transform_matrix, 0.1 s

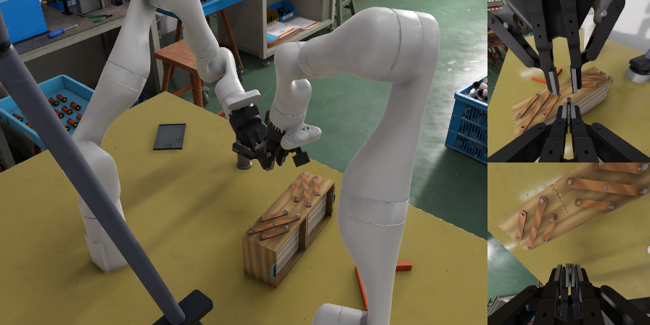R 397 82 231, 11 31 -95, -94 34 0, 20. L 411 124 198, -31 -83 -47, -92 39 -9, 3. Camera -348 -544 945, 57 56 -60, 68 -73 -4
right matrix: -0.321 -0.940 0.112 0.397 -0.889 0.340 0.306 0.082 -0.326 -0.001 -0.945 0.231; gripper: 0.020
left matrix: -0.258 -0.916 -0.306 0.411 -0.399 0.390 -0.830 0.124 0.880 -0.092 -0.467 0.198; gripper: 0.003

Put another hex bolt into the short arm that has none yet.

left matrix: -0.171 -0.937 -0.306 0.410 -0.414 0.350 -0.841 0.114 0.894 -0.017 -0.447 0.188; gripper: 0.004
